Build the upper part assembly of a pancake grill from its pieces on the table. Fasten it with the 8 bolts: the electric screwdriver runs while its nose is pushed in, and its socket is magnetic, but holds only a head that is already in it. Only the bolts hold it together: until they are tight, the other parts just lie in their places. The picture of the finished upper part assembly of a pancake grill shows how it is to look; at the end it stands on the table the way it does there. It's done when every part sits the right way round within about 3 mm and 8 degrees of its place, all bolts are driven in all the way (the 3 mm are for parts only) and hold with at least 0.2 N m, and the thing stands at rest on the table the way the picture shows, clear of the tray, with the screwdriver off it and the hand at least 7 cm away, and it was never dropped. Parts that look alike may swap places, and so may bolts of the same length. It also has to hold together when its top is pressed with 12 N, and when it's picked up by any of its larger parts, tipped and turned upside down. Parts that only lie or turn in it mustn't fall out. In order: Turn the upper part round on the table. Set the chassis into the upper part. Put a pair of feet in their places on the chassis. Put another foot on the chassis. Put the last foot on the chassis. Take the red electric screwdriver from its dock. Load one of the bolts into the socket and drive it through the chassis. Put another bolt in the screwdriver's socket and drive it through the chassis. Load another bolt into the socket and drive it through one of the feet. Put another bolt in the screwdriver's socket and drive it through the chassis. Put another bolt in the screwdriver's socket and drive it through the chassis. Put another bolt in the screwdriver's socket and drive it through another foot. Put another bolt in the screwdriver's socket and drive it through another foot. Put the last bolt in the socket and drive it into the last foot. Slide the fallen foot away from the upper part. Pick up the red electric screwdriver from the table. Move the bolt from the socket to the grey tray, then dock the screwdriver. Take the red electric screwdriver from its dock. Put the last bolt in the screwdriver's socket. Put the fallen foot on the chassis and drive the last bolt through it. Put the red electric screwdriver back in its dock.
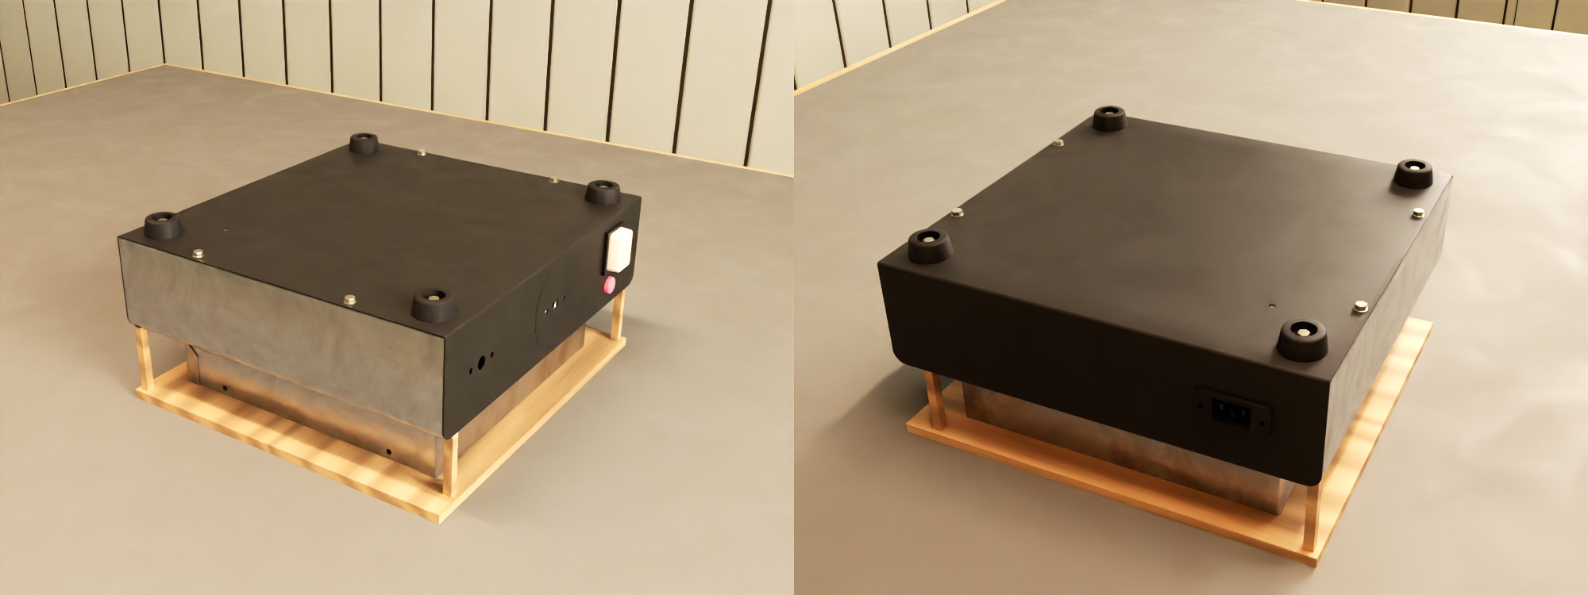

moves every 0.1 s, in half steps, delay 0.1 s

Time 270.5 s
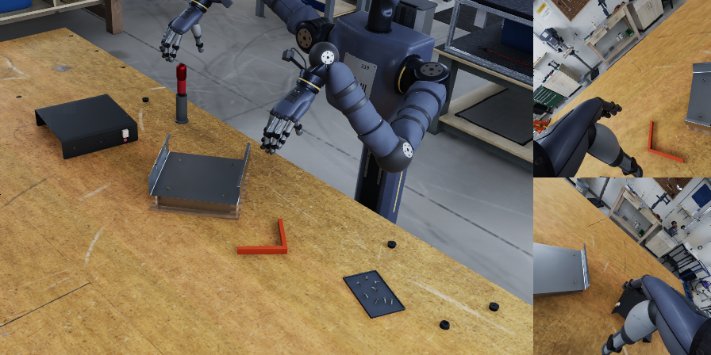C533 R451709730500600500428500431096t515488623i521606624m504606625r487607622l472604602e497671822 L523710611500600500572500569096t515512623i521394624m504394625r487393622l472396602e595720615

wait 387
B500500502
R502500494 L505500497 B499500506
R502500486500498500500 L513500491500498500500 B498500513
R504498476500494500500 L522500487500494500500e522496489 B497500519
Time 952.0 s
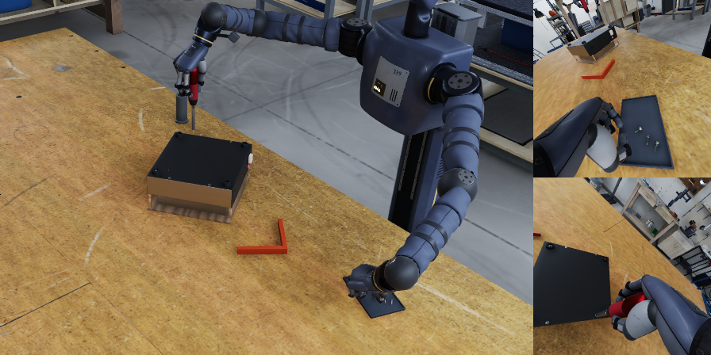C533 R460722694505600507432509427022t516529624i524566625m507566624r490543556l478542551e502700778 L581783553519596520571500429003t518466606i518440608m506456574r490459566l478461560e629723586

hold
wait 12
R502498501
R503500503
R505504504
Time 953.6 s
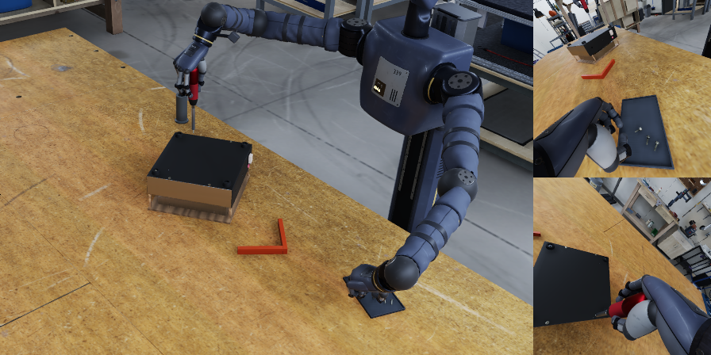C533 R460722694505600507432509427022t516529624i524566625m507566624r490543556l478542551e502700778 L581783553519596520571500429003t518466606i518440608m506456574r490459566l478461560e629723586

R505508505
R505508505t502518494
R505508504i498491497
R504506501
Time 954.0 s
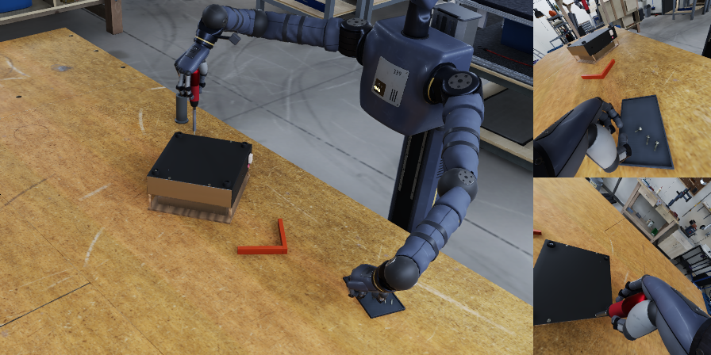C533 R461724695505600507432509427022t516529624i524566625m507566624r490543556l478542551e503700780 L581783553519596520571500429003t518466606i518440608m506456574r490459566l478461560e629723586

R502504501t501518494
R502502501
Ri499491498
hold
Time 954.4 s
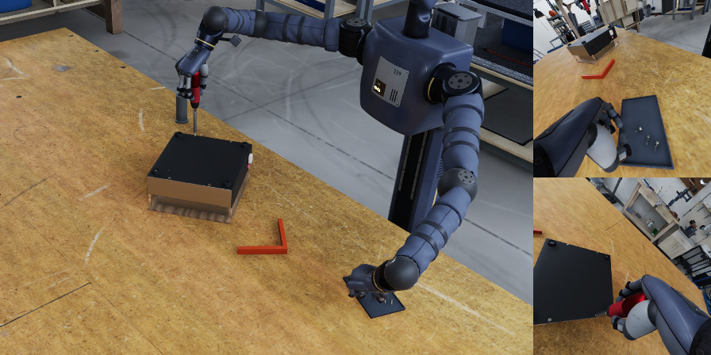C533 R461725695505600507432509427022t516529624i523566624m507566624r490543556l478542551e503701780 L581783553519596520571500429003t518466606i518440608m506456574r490459566l478461560e629723586

hold
R500502500
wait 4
R499496502
R500492500
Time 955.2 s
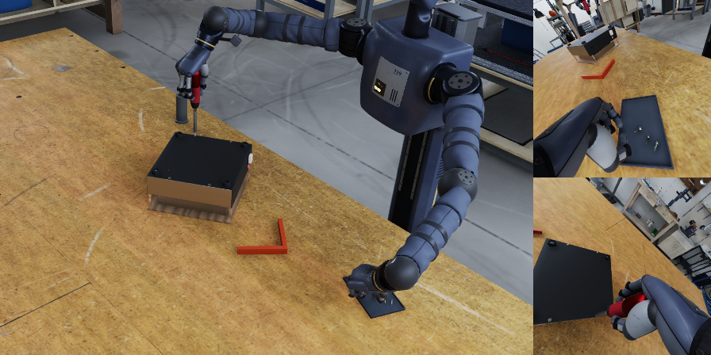C533 R461725695505600507432509427022t516529624i524566625m507566624r490543556l478542551e503701780 L581783553519596520571500429003t518466606i518440608m506456574r490459566l478461560e629723586

hold
hold
R501496498
R501498498
R500500500 L500500500
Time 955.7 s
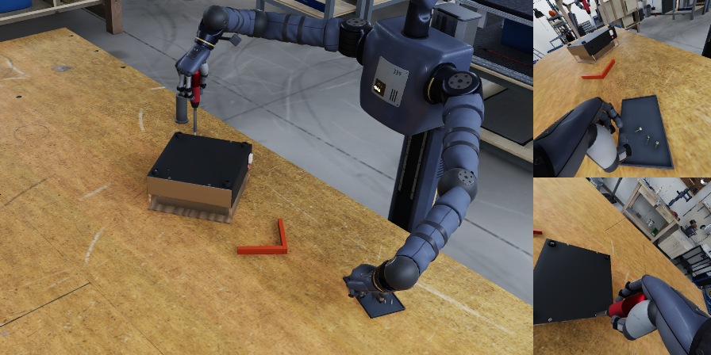C533 R461724695505600507432509427022t516529624i524566625m507566624r490543556l478542551e503701780 L581783553519596520571500429003t518466606i518440608m506456574r490459566l478461560e629723586

R500502500
R499502502
R500502500
R502500501
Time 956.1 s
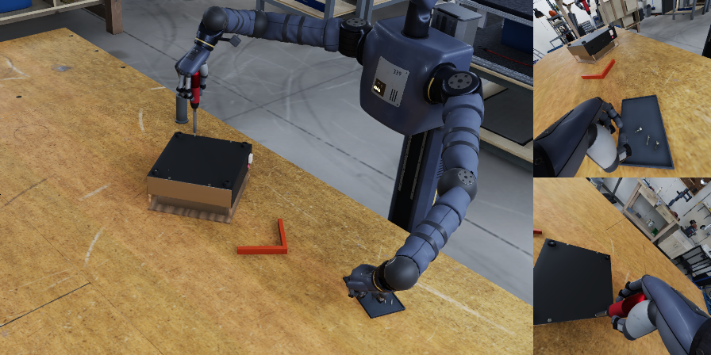C533 R461725695505600507432509427022t516529624i524566625m507566624r490543556l478542551e503701780 L581783553519596520571500429003t518466606i518440608m506456574r490459566l478461560e629723586

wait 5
R500498500
hold
R500500500
hold
R502500501
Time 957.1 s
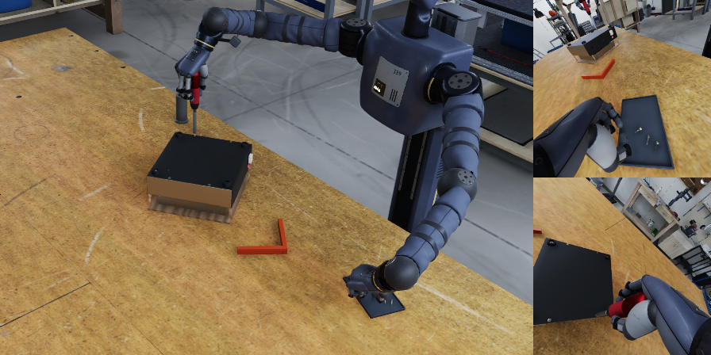C533 R461726695505600507432509427022t516529624i524566625m507566624r490543556l478542551e503701780 L581783553519596520571500429003t518466606i518440608m506456574r490459566l478461560e629723586

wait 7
R500498500
hold
hold
R502500501
R502502501
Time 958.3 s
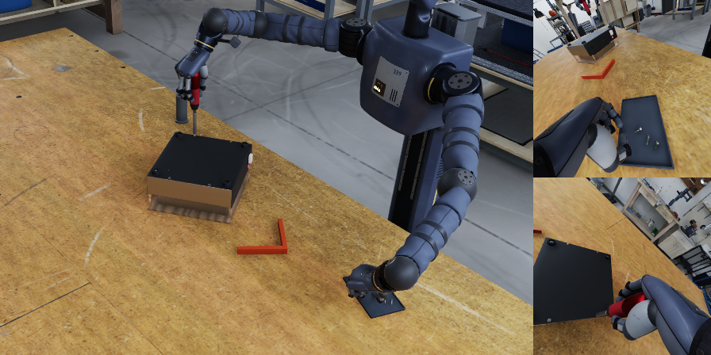C533 R461726695505600507432509427022t516529624i524566625m507566624r490543556l478542551e503701780 L581783553519596520571500429003t518466606i518440608m506456574r490459566l478461560e629723586

R500502500
R500502500
hold
hold
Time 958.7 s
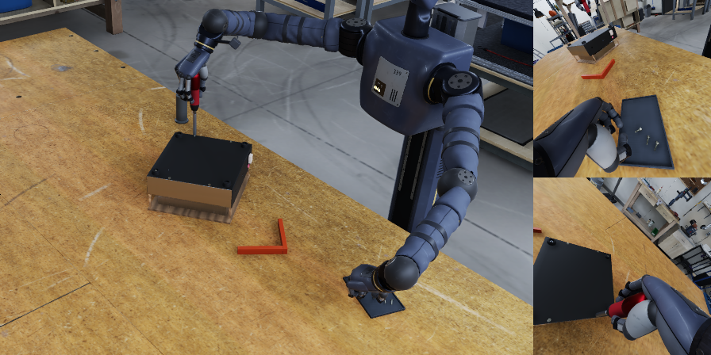C533 R461727695505600507432509427022t516529624i524566625m507566624r490543556l478542551e503702780 L581783553519596520571500429003t518466606i518440608m506456574r490459566l478461560e629723586

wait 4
R498500499
R495500496
R497500497
R507500504
R511502507
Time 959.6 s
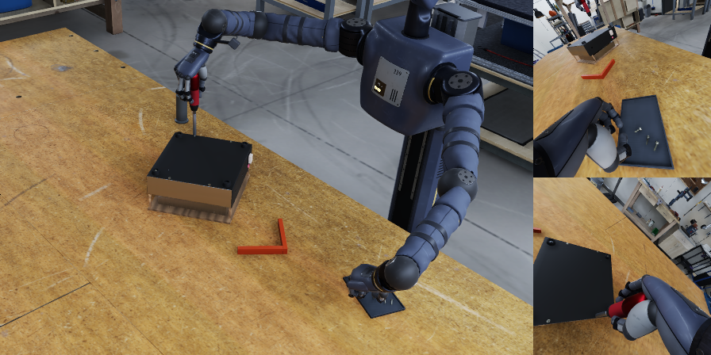C533 R461727694505600507432509427022t516529624i524566625m507566624r490543556l478542551e503702780 L581783553519596520571500429003t518466606i518440608m506456574r490459566l478461560e629723586

R498502506
R491500502t501518494
R499500496501500498500
R508500494
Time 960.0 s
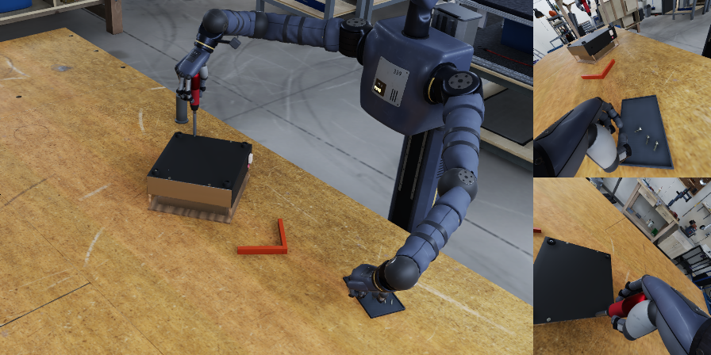C533 R461727695505600507432508427022t517529624i524566625m507566624r490543556l478542551e503702781 L581783553519596520571500429003t518466606i518440608m506456574r490459566l478461560e629723586

R504498499
R499498502
hold
R499498502
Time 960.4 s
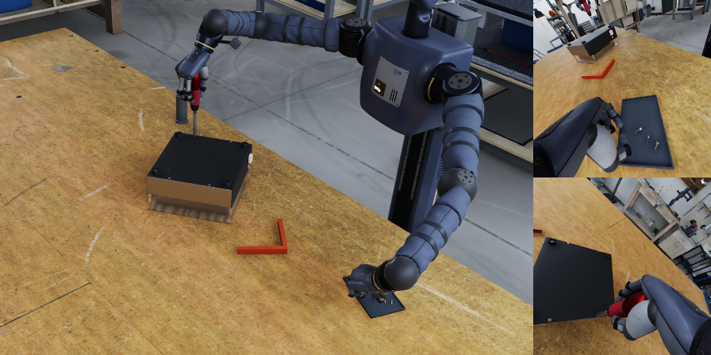C533 R461727695505600507432509427022t516529624i524566625m507566624r490543556l478542551e503702780 L581783553519596520571500429003t518466606i518440608m506456574r490459566l478461560e629723586

hold
hold
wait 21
Rt502518494
hold
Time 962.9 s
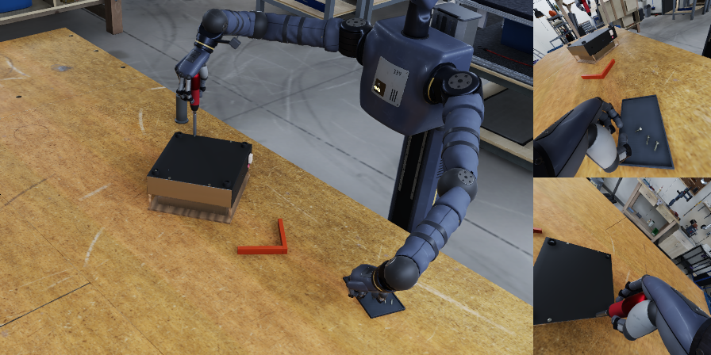C533 R461727695505600507432509427022t516529624i524566625m507566624r490543556l478542551e503702781 L581783553519596520571500429003t518466606i518440608m506456574r490459566l478461560e629723586

hold
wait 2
Rm499493498
hold
hold
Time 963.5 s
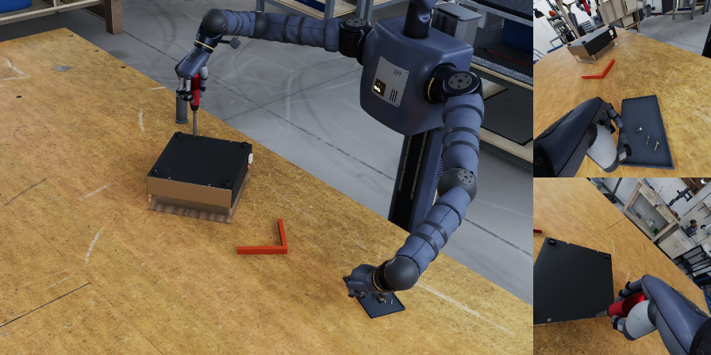C533 R461727695505600507432509427022t516529624i524566625m506566624r490543556l478542551e503702780 L581783553519596520571500429003t518466606i518440608m506456574r490459566l478461560e629723586

Rt501518494
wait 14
Rt500518494
hold
Ri498490497
hold
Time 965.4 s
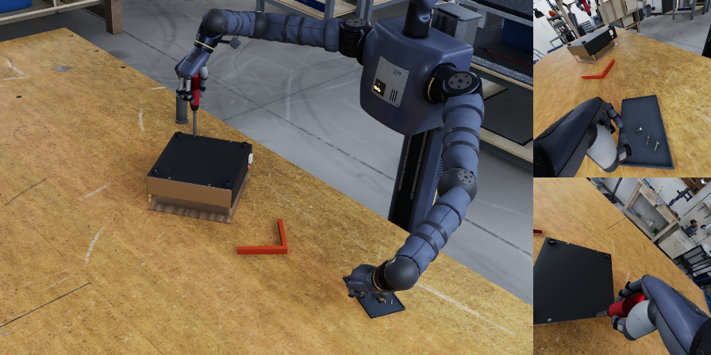C533 R461727695505600507432509427022t516529624i524566625m506566624r490543556l478542551e503702780 L581783553519596520571500429003t518466606i518440608m506456574r490459566l478461560e629723586

hold
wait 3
Rt501521493i499489497m500491497
R502506501t502530487i498484494m500487494r500501500
R502510501t503532486i498483494m500486494
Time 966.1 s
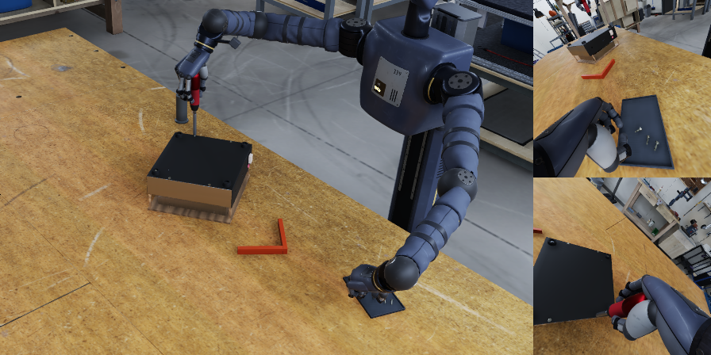C533 R461727695505600507432509427022t516529624i523566625m506566624r490543556l478542551e503702780 L581783553519596520571500429003t518466606i518440608m506456574r490459566l478461560e629723586

R501512502t503534486i498481494m500484494
R499514502
hold
Rt503534485
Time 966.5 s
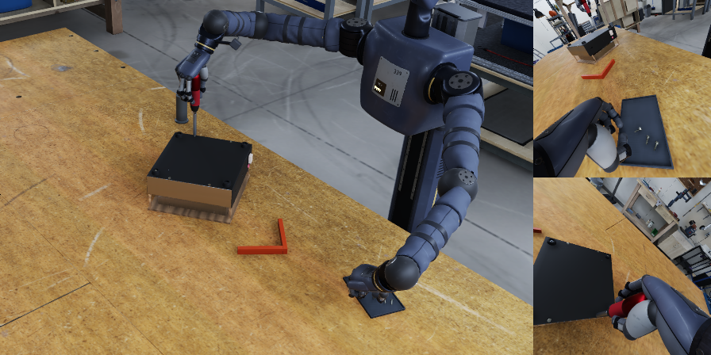C533 R461728695505600507432508427021t516529624i524565625m506566624r490543556l478542551e503702781 L581783553519596520571500429003t518466606i518440608m506456574r490459566l478461560e629723586

hold
hold
R499512502
hold
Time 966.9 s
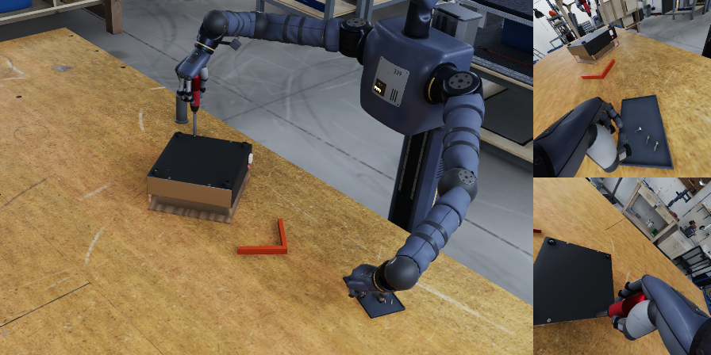C533 R461728695504600507432508427021t516529624i525565625m506566624r490543556l478542551e503703781 L581783553519596520571500429003t518466606i518440608m506456574r490459566l478461560e629723586

hold
hold
Re498530491
Rt504534485
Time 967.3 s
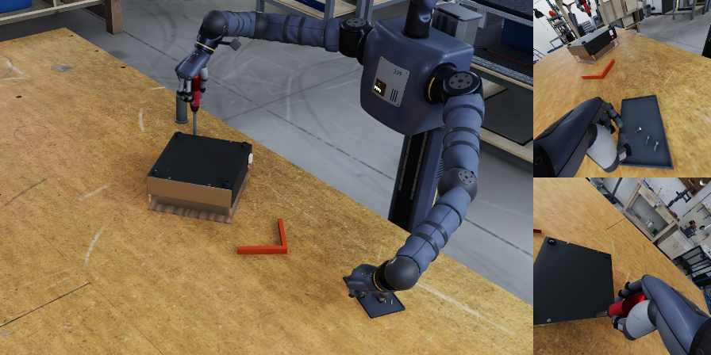C533 R461728695505600506432508427021t516529624i525565625m506566624r490543556l478542551e503703781 L581783553519596520571500429003t518466606i518440608m506456574r490459566l478461560e629723586

R500512500
hold
hold
hold
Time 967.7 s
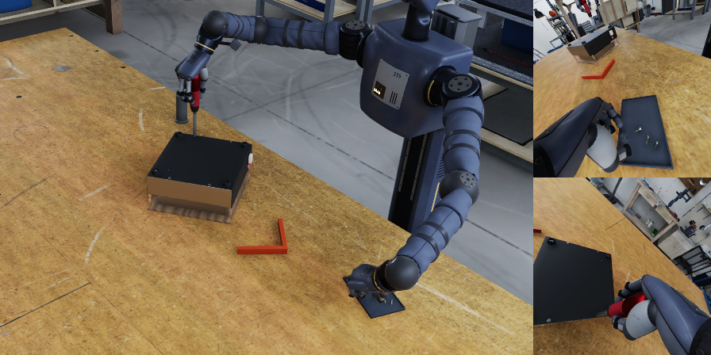C533 R461728695505600506432508427021t516529624i525565625m506566624r490543556l478542551e503706780 L581782553519596520571501429003t518466606i518440608m506456574r490459566l478461560e630724586

R502512501t504533486
hold
R501512502
hold
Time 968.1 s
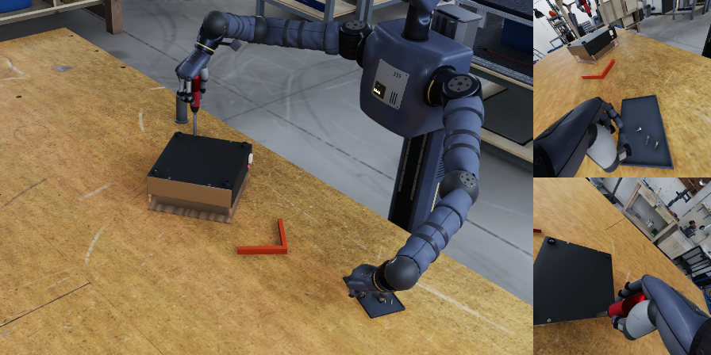C533 R461728695504600506432508427021t516529624i525565625m506566624r490543556l478542551e503706780 L581783553519596520571500429003t518466606i518440608m506456574r490459566l478461560e630724586

hold
R500512500
hold
hold
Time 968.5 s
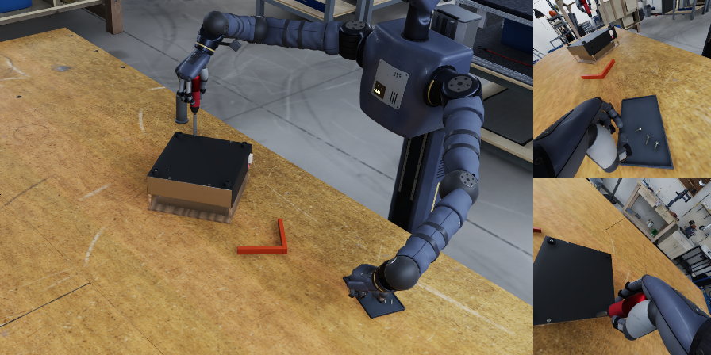C533 R461729695504600506432508427021t516529624i525565625m506565624r490543556l478542551e503706780 L581783553519596520571501429003t518466606i518440608m506456574r490459566l478461560e630724586

hold
L501502502
R501512502t505533486 L505506505
L509512511500502500500
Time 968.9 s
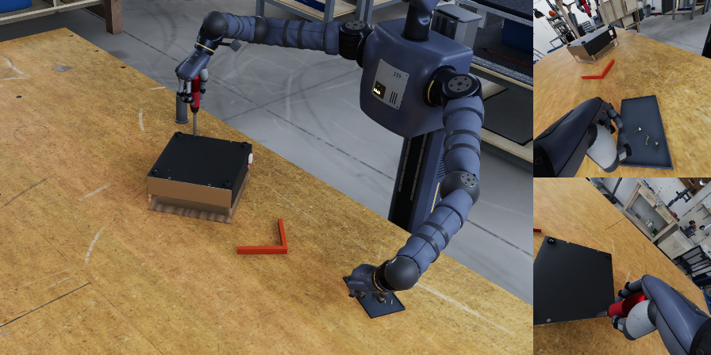C533 R461729695504600506432508427021t516529624i525565625m506566624r490543556l478542551e503706780 L581783553519596520571500429003t518466606i518440608m506456574r490459566l478461560e631724586

L514518516
Ri496482493 L514520516
L515520514
R500510500 L509518513500502500500
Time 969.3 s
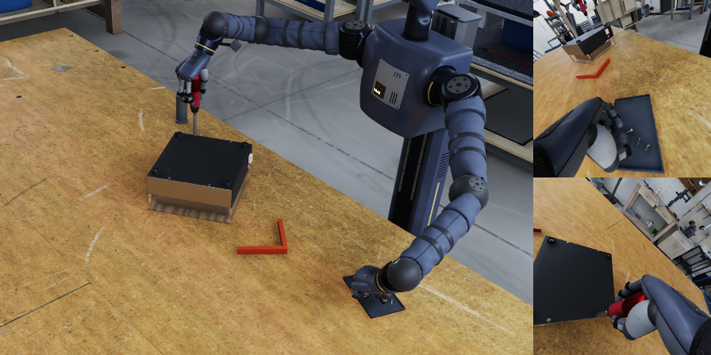C533 R461729695504600506432508427021t516529624i524565625m506565624r490543556l478542551e503706780 L584787556520596520570500428003t518466606i518440608m506456574r490459566l478461560e637727585

Rt504534485 L506516508
R500512500 L501512502
L500508500
L498506501
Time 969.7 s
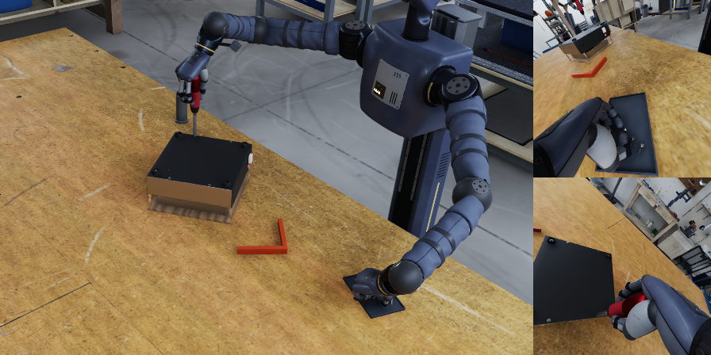C533 R461729695504600506432508427021t516529624i523565625m506565624r490543556l478542551e503706780 L586790557520596519569500428003t518466606i518440608m506456574r490459566l478461560e639729586

hold
R499512502t507535485m499483493
Rt512535485i497484494 L500502500
Rt511534485
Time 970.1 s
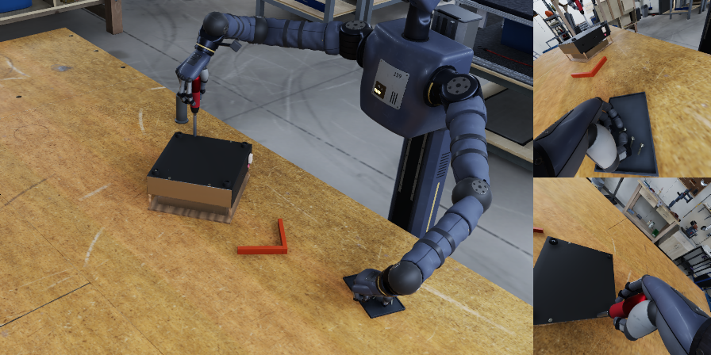C533 R461729695505600506432508427021t512529624i524564625m506566624r490543556l478542551e503707780 L586790557520596519569500428003t518466606i518440608m506456574r490459566l478461560e639729586

Rt509533486
Rm500484493 Lt499500501
hold
Ri497482494
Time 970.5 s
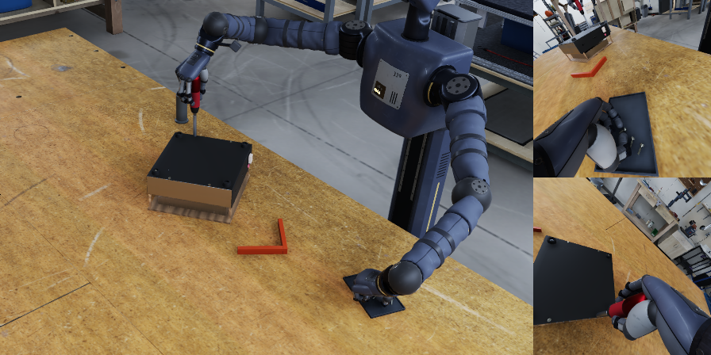C533 R461729695504600506432508427021t516529624i524565625m507566624r490543556l478541551e503707780 L586790557520596519569500428002t518466606i518440608m506456574r490459566l478461560e639729586

L498504501
Rm499484493
hold
Lt500496500i501505500
R500512500
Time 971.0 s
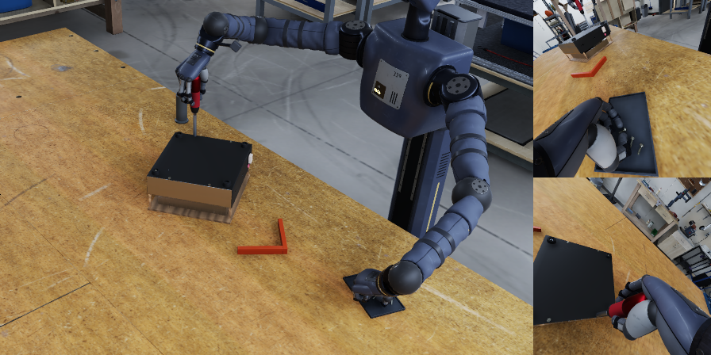C533 R461729695504600506432508427021t516529624i523565625m507566624r490543556l478541551e503707780 L586790557520596519569500428002t518465606i518440608m506456574r490459566l478461560e639729586

Li500505500
Li500505500
hold
Lt500499500
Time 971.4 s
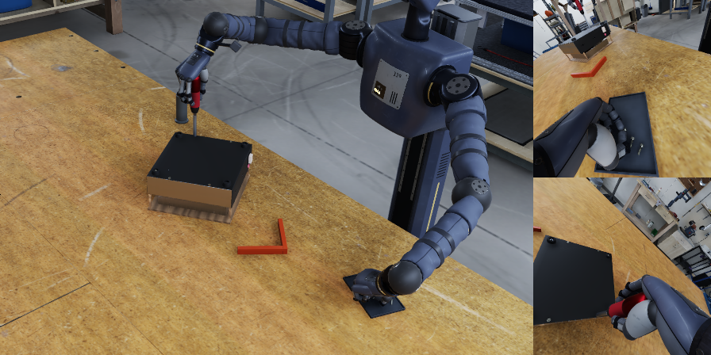C533 R461729695504600506432508427021t516529624i523565625m507566624r490543556l478541551e503707780 L586790558520596519569500428000t518462606i519446608m506456574r490459566l478461560e639729586

Lt499497500
L500504500t500500499i500501499
Lt500498499i501504498m500500499r500500498l500500498
Lt501498498m500500497r500500497l501500497
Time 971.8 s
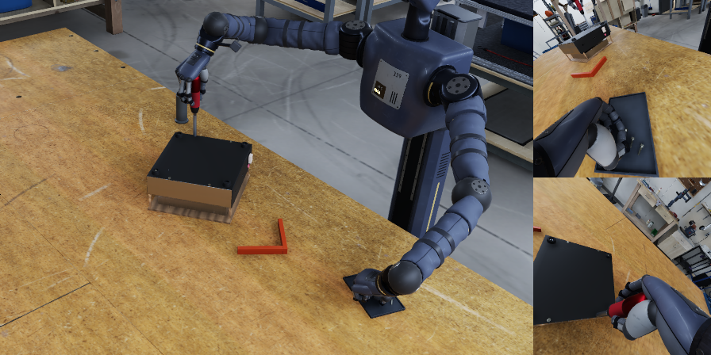C533 R461729695504600506432508427021t516529624i523565625m507566624r490543556l478541551e503707780 L586790558520596519569500428000t518461606i519448608m506456574r490459566l478461560e639729586

Lt501496499i501505498
L500502500t501495498i501505497m500500497r500500497l501499497
L500500500i501506497m500500497r500500497
L500494500t500494497m500500497l500500498
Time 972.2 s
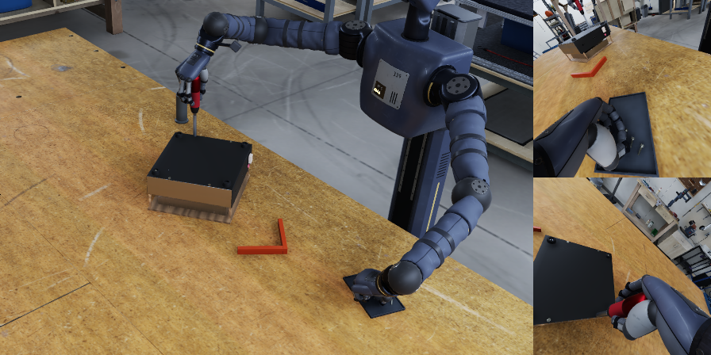C533 R461729695504600507432508427021t516529624i523565625m507566624r490543556l478541551e503707780 L585790558520596519569500428000t518461606i520448608m506456571r490459563l479461557e639729586

L499488502i501507496m500500497r500500497l500500498
L498484501t501493496i501507495m500500497
R501512502 L498482499t501492496i501508495m500500497r500499497l500499498
L499484498i499508494m500500497l500499498
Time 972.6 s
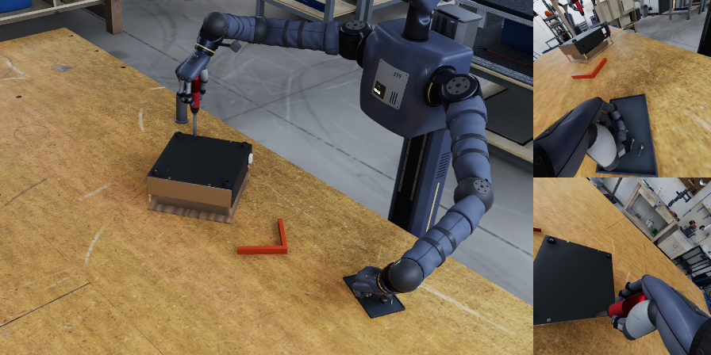C533 R461729695504600507432508427021t516529624i523565625m507566624r490543556l478541551e503707780 L586788558520596519569500428000t518461606i522449608m506456567r490460560l479460554e640728586

L499488498m500499498r500499498
Lt502492495m500499498r500499498l500499499
Ll500499499
Lr500499499
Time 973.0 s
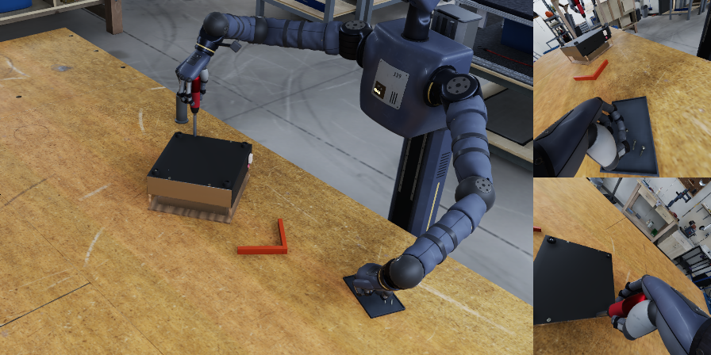C533 R461729695504600506432508427021t516529624i523565625m507566624r490543556l478541551e503707780 L586786557520596519569500428000t518461606i521449608m506455564r490458557l478459552e641727585

Lr500499499
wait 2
R500514500t505527489i498485495m499487494
R500510500t502511497i499494498m500495498
R500504500t500499500i500501500m500501500
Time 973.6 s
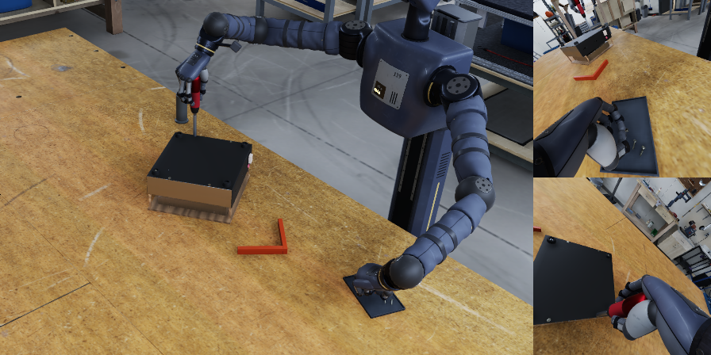C533 R461729695504600506432508427021t516529624i524565625m506565624r490543556l478541551e503707780 L586786557520596519569500428000t518461606i521449608m506455563r490457556l478458551e641727585

R500502500t500498500i500502500m500502500
R499500498t500497500i500503500m500503500
R499500496t500497500i500504500m500504500
Rt500497500
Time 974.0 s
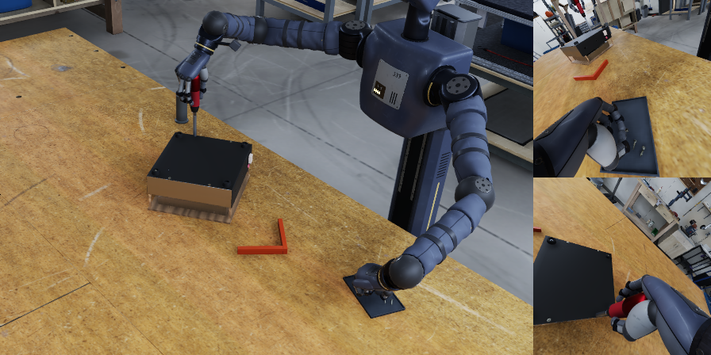C533 R461728695505600507432508427028t516526624i524568625m506568624r490543556l478541551e503706780 L586786557520596519569500428000t518461606i521449608m506455563r490457556l478458551e641727585

Rt500497500i500501500m500501500
Rt499499500i500498500m500499501r500497510l501498508 Li500509494
Ri500491500m500491501l501498509
Rt499505499i500499500m500500501
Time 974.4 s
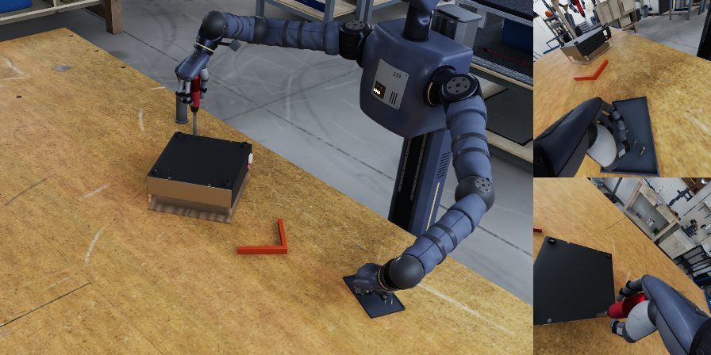C533 R461728695505600507432509427031t516523624i524569625m506570625r490541561l479540555e502706779 L586786557520596519569500428000t518461606i520449608m506455563r490457556l478458551e641727585

Rt500513497i499498499m500498498r500500501l500500501
Rt502520495i499496498m500496497r500500497l500500497 Li501508494
Rt502519495i499493498m500493497
R498502499t502519495i499492498m499493498r500500497
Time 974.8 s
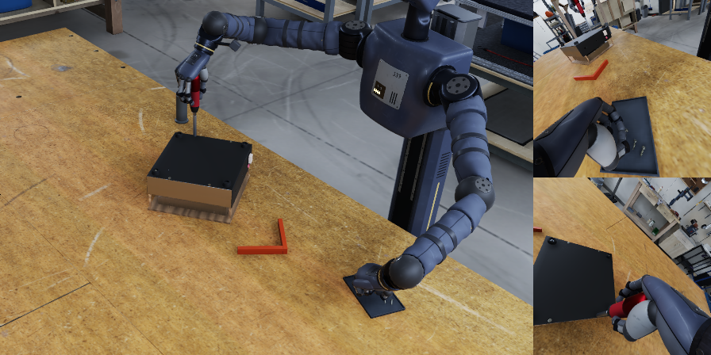C533 R461729695505600507432509427023t515529623i523567624m506567624r490541563l479539557e502706779 L586786557520596519569500428000t518461606i520449608m506455563r490457556l478458551e641727585

Ri499491498m499492497r500500497l501501498 L500500500
Rt501519494i499492498l501501498 Lt502492496
Rm500493498r500500497l500501498
Rl500500498
Rr500501497l500500498
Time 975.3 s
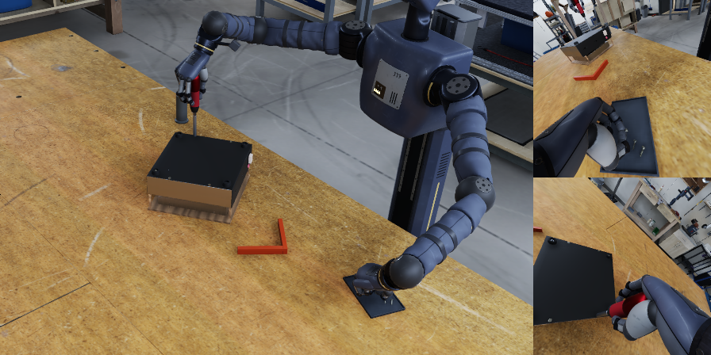C533 R461728695506600508432509427022t515529623i524566624m506567624r490540560l479540554e502706779 L586786557520596519569500428000t518461606i519449608m506455563r490457556l478458551e641727585

Rl500500498
Rr500501498l500501498
Rr500501498
Rl500501499
Rr500501499
Rr500501499
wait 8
L497500503502500499500t502489494i502510493
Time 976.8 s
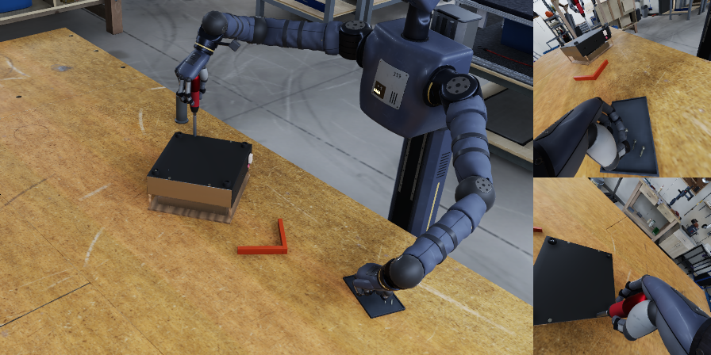C533 R461728695506600507432509427022t515529623i524566624m506567624r490542556l478542551e502706779 L586786557520596519569500428000t518461606i519449608m506455563r490457556l478458551e641727585

R498498499 L491498510505498497500
R498494499 L483494522510494494500i502511492
R498488499 L477488537517492492500
R500478500 L470484550523490492500i502511492
